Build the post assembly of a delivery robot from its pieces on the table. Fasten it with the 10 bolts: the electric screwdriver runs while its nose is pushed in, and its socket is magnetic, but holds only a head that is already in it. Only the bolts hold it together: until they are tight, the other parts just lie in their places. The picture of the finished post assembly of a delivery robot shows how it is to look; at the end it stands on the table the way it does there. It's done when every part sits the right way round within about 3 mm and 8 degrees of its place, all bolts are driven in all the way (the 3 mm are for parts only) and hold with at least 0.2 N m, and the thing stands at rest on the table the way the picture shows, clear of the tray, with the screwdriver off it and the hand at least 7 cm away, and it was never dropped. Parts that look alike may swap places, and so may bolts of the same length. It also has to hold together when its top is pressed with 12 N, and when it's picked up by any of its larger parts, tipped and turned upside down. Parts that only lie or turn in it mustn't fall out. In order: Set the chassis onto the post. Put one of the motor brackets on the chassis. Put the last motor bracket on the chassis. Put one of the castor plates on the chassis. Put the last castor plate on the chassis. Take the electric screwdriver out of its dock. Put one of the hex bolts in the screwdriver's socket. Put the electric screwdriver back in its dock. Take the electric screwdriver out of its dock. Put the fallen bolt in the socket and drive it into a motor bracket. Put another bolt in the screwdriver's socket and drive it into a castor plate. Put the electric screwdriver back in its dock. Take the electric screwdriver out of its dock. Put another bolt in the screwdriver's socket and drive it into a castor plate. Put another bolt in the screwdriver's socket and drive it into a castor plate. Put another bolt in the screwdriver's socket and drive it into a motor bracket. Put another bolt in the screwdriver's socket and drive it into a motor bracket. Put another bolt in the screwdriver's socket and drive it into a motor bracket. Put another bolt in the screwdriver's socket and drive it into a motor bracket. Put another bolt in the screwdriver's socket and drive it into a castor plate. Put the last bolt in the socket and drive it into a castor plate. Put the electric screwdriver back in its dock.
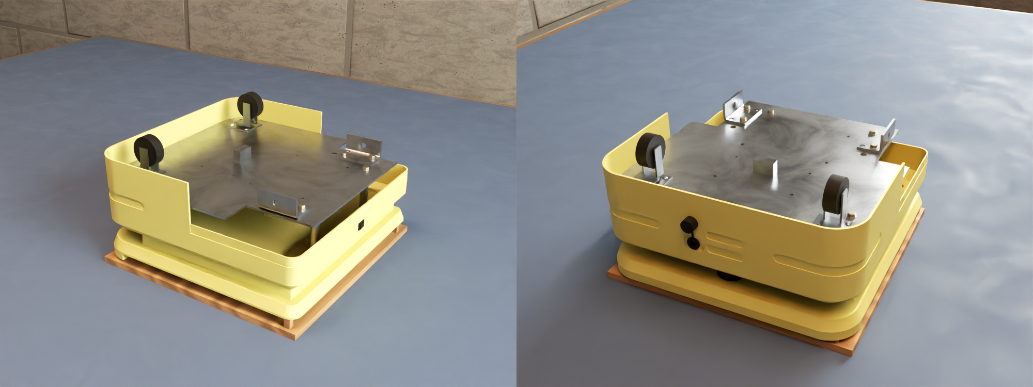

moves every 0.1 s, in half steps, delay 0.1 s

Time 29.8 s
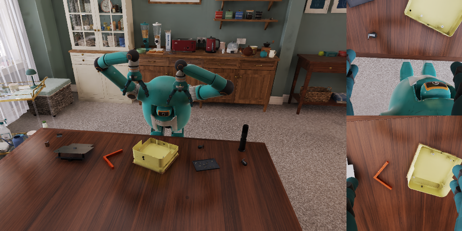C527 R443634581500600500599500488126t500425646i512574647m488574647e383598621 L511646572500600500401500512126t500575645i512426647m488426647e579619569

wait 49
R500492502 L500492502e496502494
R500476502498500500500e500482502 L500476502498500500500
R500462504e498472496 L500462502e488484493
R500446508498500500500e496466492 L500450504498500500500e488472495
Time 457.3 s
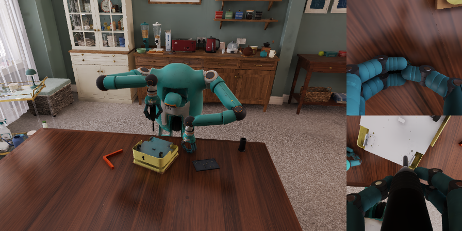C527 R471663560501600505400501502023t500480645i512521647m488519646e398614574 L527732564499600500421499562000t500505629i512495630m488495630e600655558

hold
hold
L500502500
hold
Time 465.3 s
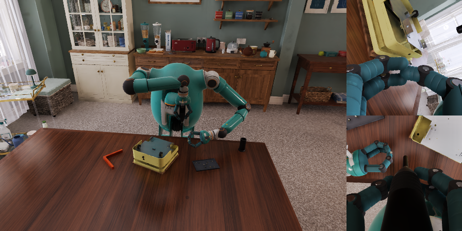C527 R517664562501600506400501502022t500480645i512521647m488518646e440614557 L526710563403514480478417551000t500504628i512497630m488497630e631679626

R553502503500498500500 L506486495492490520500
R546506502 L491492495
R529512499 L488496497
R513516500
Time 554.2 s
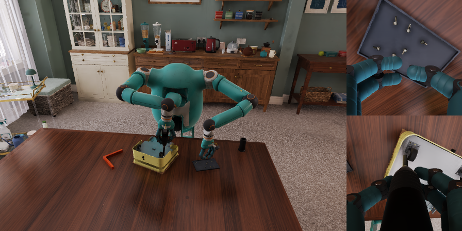C527 R489683522493600507400493502022t500480645i512521647m488517646e430624558 L552721532499600500423500436005t500512629i512489631m488489631e616639563

R501498502
R500496500
R500492500
hold
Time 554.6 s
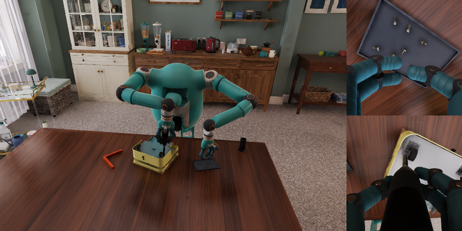C527 R489682523493600507400493502022t500480645i512521647m488517646e430624558 L552721532499600500423500436005t500512629i512489631m488489631e616639563

hold
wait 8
R500502500
R500506500
hold
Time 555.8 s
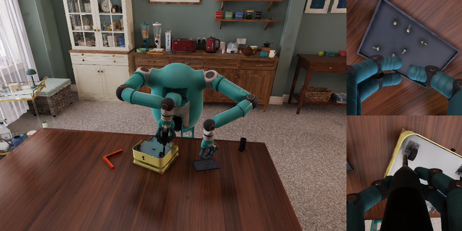C527 R489682523493600507400493502022t500480645i512521647m488517646e430624558 L552720532499600500423499436005t500512629i512489631m488489631e616639563

hold
R500498500
hold
hold
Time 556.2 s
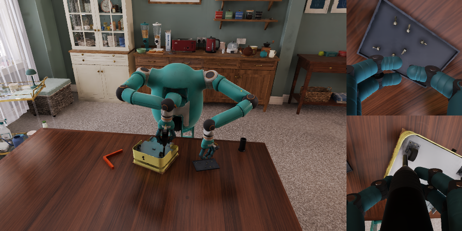C527 R489683523493600507400493502022t500480645i512521647m488517646e430624558 L552720532499600500423499436005t500512629i512489631m488489631e616639563

R500502500
R499506498
R497510499
R497510499
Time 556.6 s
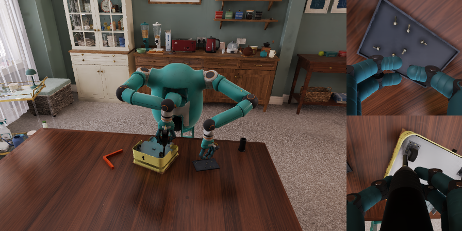C527 R489684523493600507400493502022t500480645i512521647m488517646e430625558 L552720532499600500423499436005t500512629i512489631m488489631e616639563

R498512501
hold
hold
R497508499
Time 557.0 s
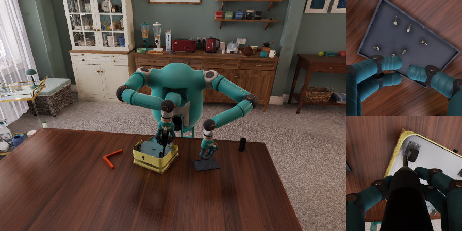C527 R489685523493600507400493502022t500480645i512521647m488517646e430625558 L552721532499600500423500436005t500512629i512489631m488489631e616639563

hold
R498510501
hold
R498508501
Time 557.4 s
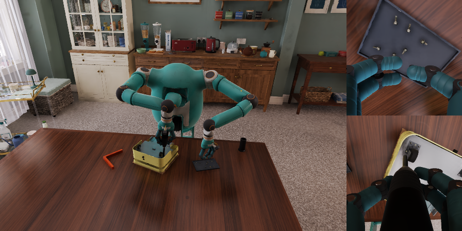C527 R489685523493600507400493502022t500480645i512521647m488517646e429625558 L552721532499600500423500436005t500512629i512489631m488489631e616639563

hold
R498508501
hold
R498510501
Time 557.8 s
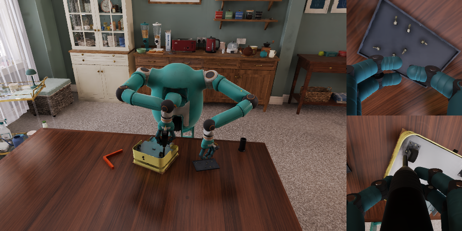C527 R489685523493600507400493502022t500480645i512521647m488517646e429625558 L552721532499600500423500436005t500512629i512489631m488489631e616639563

hold
hold
hold
hold
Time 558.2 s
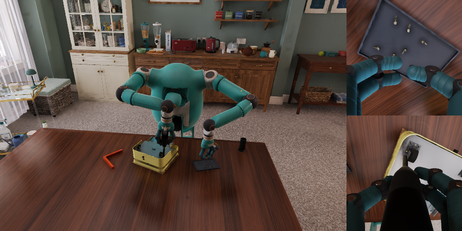C527 R489685523493600507400493502021t500480645i512521647m488517646e429625558 L552721532499600500423499436005t500512629i512489631m488489631e616639563

R498510501
hold
hold
hold
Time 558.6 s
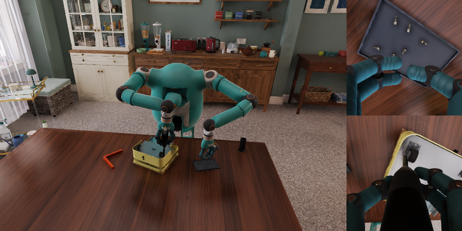C527 R489685523493600507400493502021t500480645i512521647m488517646e429625558 L552720532499600500423499436005t500512629i512489631m488489631e616639563

hold
R497510499
hold
hold
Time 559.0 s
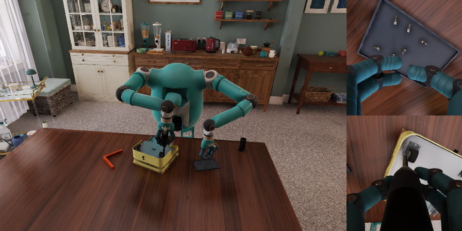C527 R489686523493600507400493502021t500480645i512521647m488517646e429626558 L552720532499600500423499436005t500512629i512489631m488489631e616639563

hold
R498510501
hold
hold
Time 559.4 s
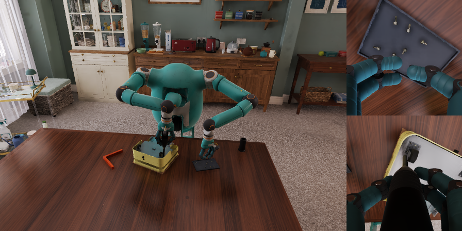C527 R489686523493600507400493502021t500480645i512521647m488517646e429626558 L552720532499600500423499436005t500512629i512489631m488489631e616639563

hold
R498510501
hold
hold
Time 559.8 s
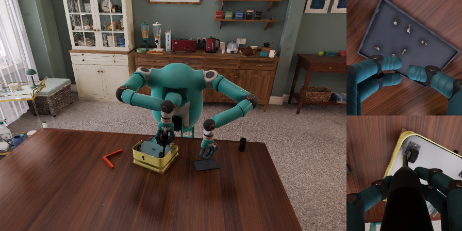C527 R489686523493600507400493501021t500480645i512521647m488517646e429626558 L552720532499600500423499436005t500512629i512489631m488489631e616639563

Rm500481492
hold
Ri500471486
hold
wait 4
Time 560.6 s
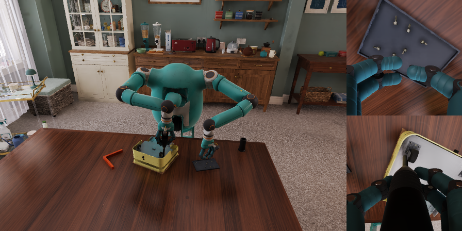C527 R489686523493600507400493502021t500480645i512521647m488517646e429626558 L552720532499600500423499436005t500512629i512489631m488489631e616639563

hold
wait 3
R498506501
R500500500
R500494500
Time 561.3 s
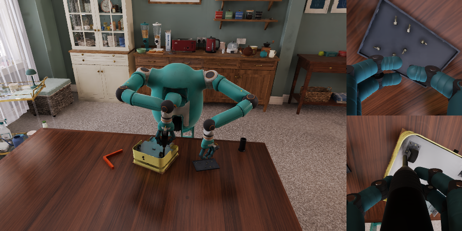C527 R489685523493600507400493502021t500480645i512521647m488517646e429626558 L552720532499600500423499436005t500512629i512489631m488489631e616639563

R500490500
R503488501
R503470501t500530484
R503450501
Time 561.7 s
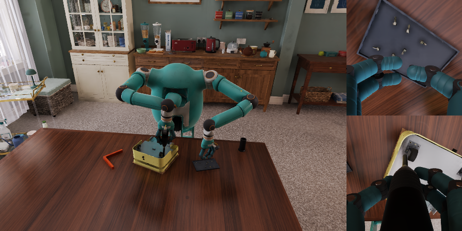C527 R489683523493600507400493502021t500480645i512521647m488516646e429625558 L552720531499600500423499436005t500512629i512489631m488489631e616639563

R500452500
R502466499
R500482500
hold
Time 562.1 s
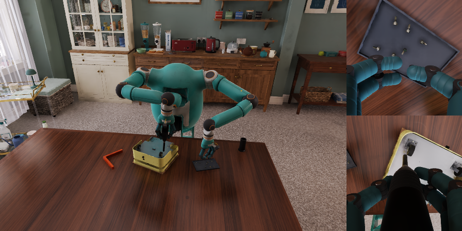C527 R489674523493600507400493502021t500480645i512521647m488516646e430619558 L552720532499600500423499436005t500512629i512489631m488489631e616639563

R500498500
hold
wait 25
L500494500
R504498503 L501484502
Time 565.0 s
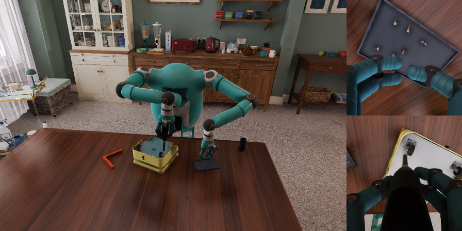C527 R489674523493600507400493502021t500480645i512521647m488516646e430619558 L552720532499600500423499436005t500512629i512489631m488489631e616639563

R510498506 L504466503
R517498512499500498500 L508448503500498500500
R524498517 L522438505500492500500
R528498522499498498500 L546440511502486499500
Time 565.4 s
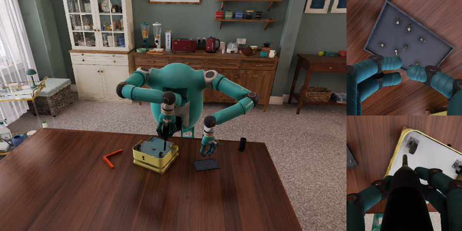C527 R491674524494600507400493502021t500480645i512521647m488516646e430619558 L553713532499600500424499435005t500512629i512489631m488489631e618635564

R532498524 L563444516502482499500
R536498527501498497500 L570444517500480500500
R536498529 L570444517500480500500
R536496527501498497500 L568440516500478500500
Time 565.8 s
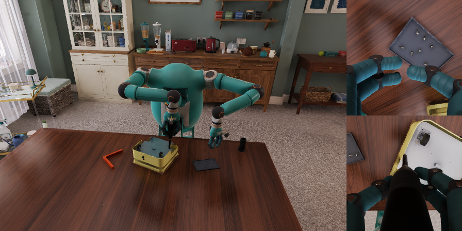C527 R500674530495600507400495500021t500480645i512521647m488516646e435620557 L567699535499600500434499425005t500512629i512489631m488489631e631623576

R535496525498498496500 L568440516502478499500
R533498526 L568442516502480499500
R533498526501498497500 L568444516500480500500
R535498525501498497500 L568444516500480500500
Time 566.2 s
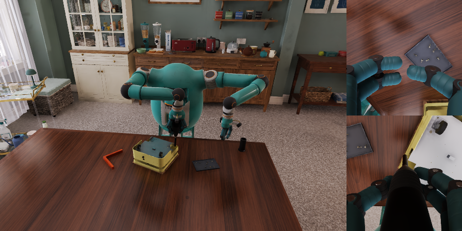C527 R506674535497600506400497500021t500480645i512521647m488516646e437620556 L580687538500600500446500416005t500512629i512489631m488489631e637615586

R535498525500500496500 L567444519502480499500
R533498526 L570444519502478499500
R529498524499498498500 L568446516500478500500
R524498517499498498500 L565448515500480500500
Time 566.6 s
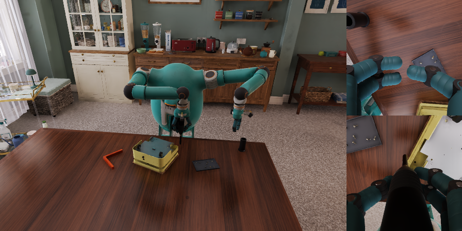C527 R514674541499600506400499499021t500480645i512521647m488516646e442620556 L596675542500600500460500408005t500512629i512489631m488489631e641605601

R518498514 L554456511500484500500
R511496508 L539468508500488500500
R506496504 L522480505
L509492500502498499500
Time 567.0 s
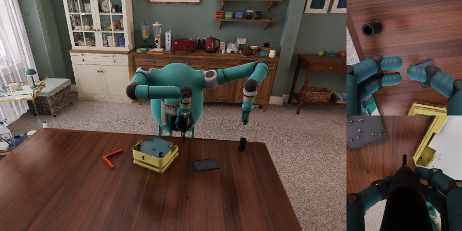C527 R518674544500600506400500498021t500480645i512521647m488516646e445620556 L608665545499600499472499404005t500512629i512489631m488489631e642599612

R500498500
hold
hold
hold
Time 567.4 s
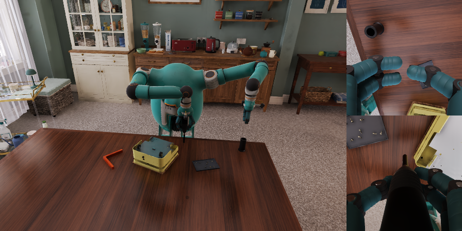C527 R518674544500600506400500498021t500480645i512521647m488516646e445620556 L609664545500600500473500404005t500512629i512489631m488489631e642599612

R500490500
R501478502
R501470502
R500470500
R499478498
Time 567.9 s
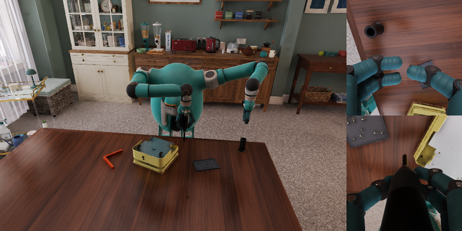C527 R518670545500600506400500498021t500480645i512521647m488516646e445618556 L609664545500600500473500404005t500512629i512489631m488489631e642599612

R500490500
hold
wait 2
B499501500
Rm500482492 B498504500
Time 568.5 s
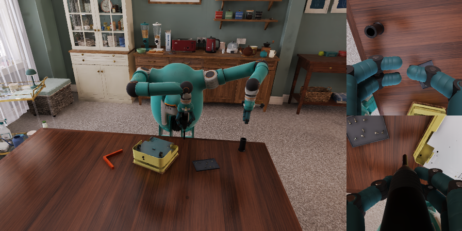C527 R518668544500600506400500498021t500480645i512521647m488516646e445617556 L609664545500600500473500404005t500512629i512489631m488489631e642599612

B495509500
B492514500
B489518500
B486522500
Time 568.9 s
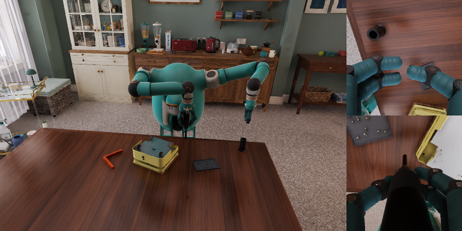C527 R522668546500600506400500498021t500480645i512521647m488516646e449617558 L612664546500600500473500404005t500512629i512489631m488489631e646599613

L501500502 B484526500
B483529500
B481531500
B480534501
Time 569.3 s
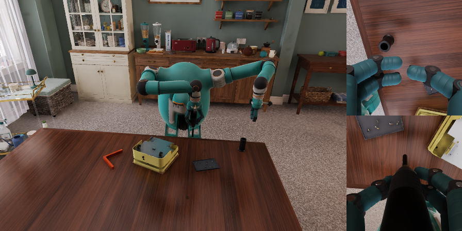C527 R534668552500600506400500498021t500480645i512521647m488516646e461617563 L624664552500600500473500404005t500512629i512489631m488489631e657599619

B479535501
B478536500
B478537500
B478536500
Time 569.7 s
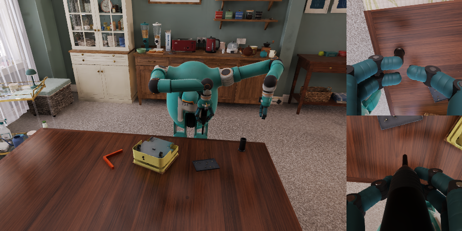C527 R550668560500600506400500498021t500480645i512521647m488516646e477617571 L641664560500600500473500404005t500512629i512489631m488489631e674599627

B479535500
B480533500
B481531500
B483528500
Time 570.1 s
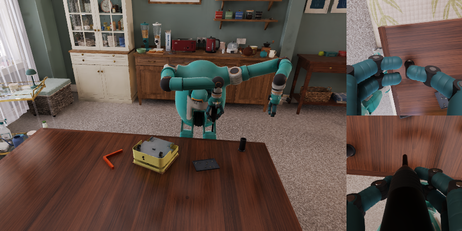C527 R567668567500600506400500498021t500480645i512521647m488516646e494617579 L657664568500600500473500404005t500512629i512489631m488489631e690599635

B485525500
B488521500
B490517500
B493512500
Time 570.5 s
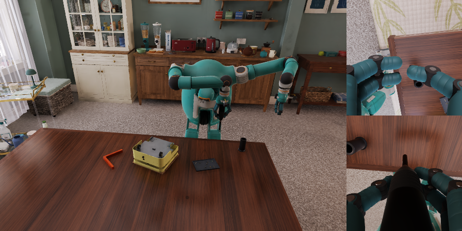C527 R579668573500600506400500498021t500480645i512521647m488516646e506617584 L669664574499600500473500404005t500512629i512489631m488489631e702599640

B495507500
B498503500
B500504500
B500509500
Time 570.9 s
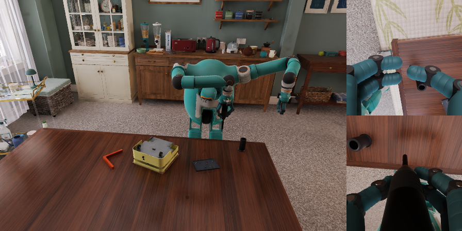C527 R583668575500600506400500498021t500480645i512521647m488516646e510617586 L673664576500600500473500404005t500512629i512489631m488489631e706599642

B499516500
B499522500
B499527500
B498531500
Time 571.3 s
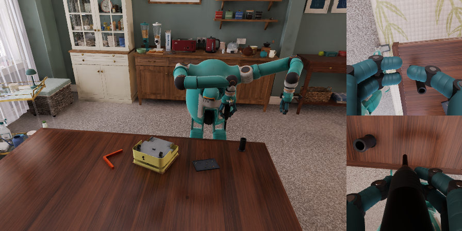C527 R588668574500600506400500498021t500480645i512521647m488516646e516617586 L679664575500600500473500404005t500512629i512489631m488489631e712599642

B498533500
B499534500
B499533499
B499531499
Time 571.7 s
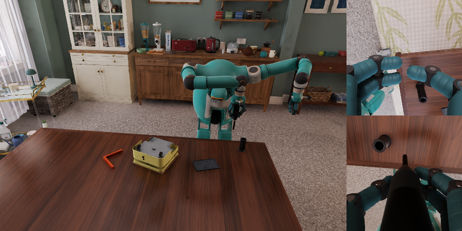C527 R603668574500600506400500498021t500480645i512521647m488516646e530617585 L693664574500600500473500404005t500512629i512489631m488489631e727599641

B499528500
B499524500
B499519500
B499513500
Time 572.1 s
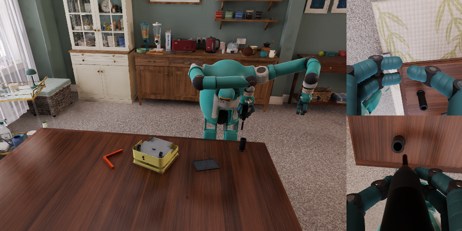C527 R616668573500600506400500498021t500480645i512521647m488516646e543617584 L706664573500600500473500404005t500512629i512489631m488489631e739599640

B499507500
hold
hold
hold
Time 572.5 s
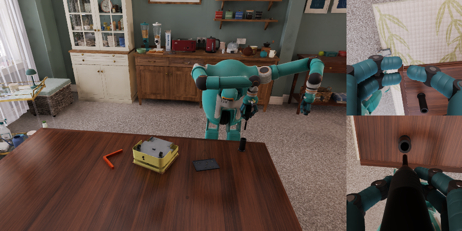C527 R620668573500600506400500498021t500480645i512521647m488516646e547617584 L710664573499600500473500404005t500512629i512489631m488489631e743599640

hold
hold
hold
hold
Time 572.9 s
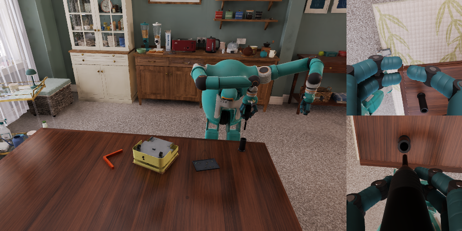C527 R619668573500600506400500498021t500480645i512521647m488516646e546617584 L710664573500600500473500404005t500512629i512489631m488489631e743599640

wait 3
E496495
E481473
E460443
E442416
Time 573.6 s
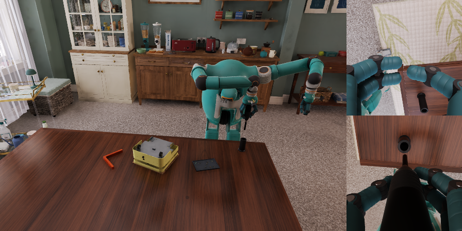C527 R619668573500600506400500498021t500480645i512521647m488516646e546617584 L710664573500600500473500404005t500512629i512489631m488489631e743599640

E436408
E446422
hold
hold
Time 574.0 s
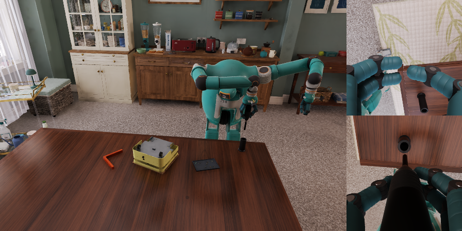C527 R619668573500600506400500498021t500480645i512521647m488516646e546617584 L710664573500600500473500404005t500512629i512489631m488489631e743599640

hold
hold
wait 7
E504502
E524514
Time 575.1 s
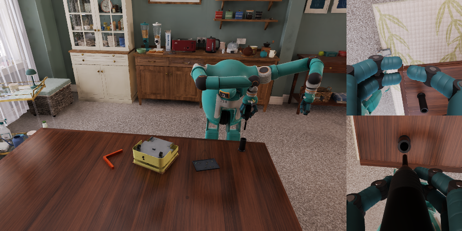C527 R619668573500600506400500498021t500480645i512521647m488516646e546617584 L710664573500600500473500404005t500512629i512489631m488489631e743599640

E555533
E589553
E616569
E632578
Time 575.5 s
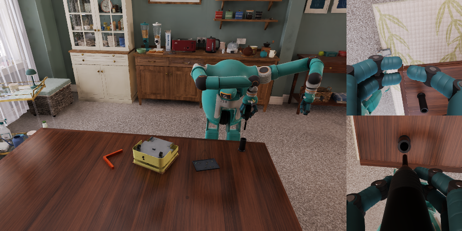C527 R619668573500600506400500498021t500480645i512521647m488516646e546617584 L710664573500600500473500404005t500512629i512489631m488489631e743599640

E634579
E620572
E593556
E558535
